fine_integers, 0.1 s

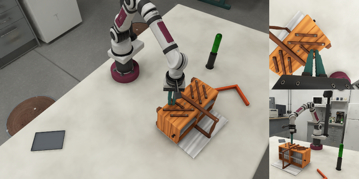R 398 -125 172, 0 -1 -100, -82 -57 0, 6. Camera 645 -603 921, -44 45 -78, 77 64 -6
39754,-12451,17193,27803,-14514,67,609

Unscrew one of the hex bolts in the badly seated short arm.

39737,-12357,17093,27739,-14635,67,1209
